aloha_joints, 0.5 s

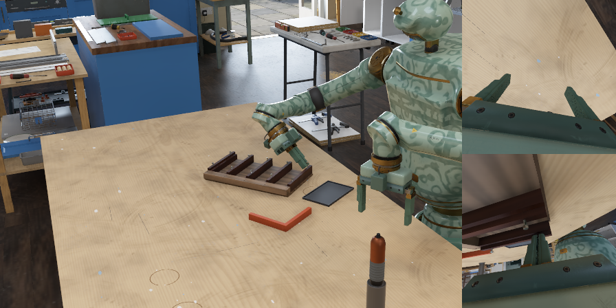R joints 51 51 -42 99 146 -119 -47, 424 -221 809, -40 57 -71, -82 -58 0, 2. L joints 97 67 -78 114 130 -119 -63, 471 329 902, 0 0 -100, -50 86 0, 110. Torso joints 215. Base. Camera 1199 1435 1598, -28 -88 -38, -94 32 -6
[1.696, 1.170, -1.367, 1.992, 2.268, -2.070, -1.094, 1.00, 0.898, 0.896, -0.732, 1.728, 2.549, -2.079, -0.817, 0.02, 0.215, 0.000, 0.000, 0.000]

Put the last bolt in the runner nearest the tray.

[1.695, 1.170, -1.367, 1.991, 2.268, -2.069, -1.096, 1.00, 0.901, 0.896, -0.734, 1.726, 2.551, -2.080, -0.816, 0.15, 0.215, 0.000, 0.000, 0.000]
